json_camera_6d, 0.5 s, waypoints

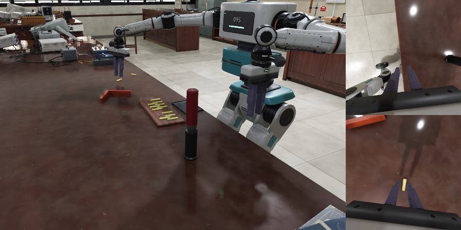R -340 -256 1677, -9 92 38, -88 -25 40, 27. L 285 -12 937, 0 91 41, -88 19 -44, 27. Base. Camera 489, 0 -91 -40
{"right": {"position": [-0.340, -0.256, 1.677], "rotation": [-0.466, 0.301, -0.832, -0.880, -0.252, 0.402], "gripper": 0.027}, "left": {"position": [0.285, -0.012, 0.937], "rotation": [0.483, 0.358, -0.799, -0.876, 0.194, -0.442], "gripper": 0.027}, "base": [0.000, 0.000, 0.000]}

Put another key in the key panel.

{"right": {"position": [-0.345, -0.230, 1.689], "rotation": [-0.451, 0.279, -0.848, -0.885, -0.263, 0.384], "gripper": 0.027}, "left": {"position": [0.285, -0.012, 0.937], "rotation": [0.483, 0.372, -0.793, -0.876, 0.194, -0.442], "gripper": 0.027}, "base": [0.000, 0.000, 0.001]}
